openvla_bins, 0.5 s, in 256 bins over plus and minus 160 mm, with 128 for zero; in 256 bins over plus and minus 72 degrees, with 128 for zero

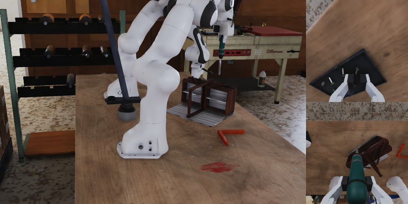R 394 -353 1821, -2 94 35, 22 34 -91, 31. L 325 -158 2354, -3 94 34, -40 30 -86, 12. Camera 674, 3 -94 -34

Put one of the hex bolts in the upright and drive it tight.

128 128 128 128 128 128 1 129 132 129 128 128 128 39
